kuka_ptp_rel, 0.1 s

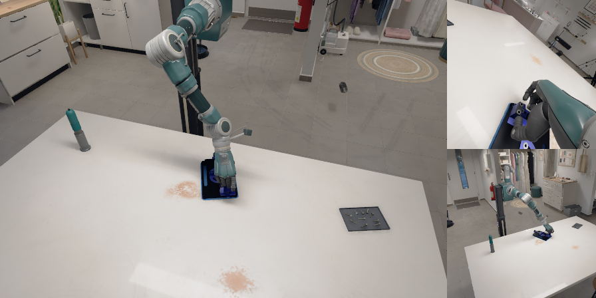R joints -31 93 -25 93 -161 34 -46, 341 -597 53, 13 6 -99, 39 -92 0, 23, tips 17 21 107, 17 73 108, 6 43 74, -10 40 66, -21 39 59. Torso joints 774. Base. Camera 547 -1306 886, -24 71 -66, 95 32 0

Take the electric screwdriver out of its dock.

PTP_REL {A1 0.14, A2 2.29, A3 -1.44, A4 1.11, A5 -0.13, A6 -0.39, A7 2.50}
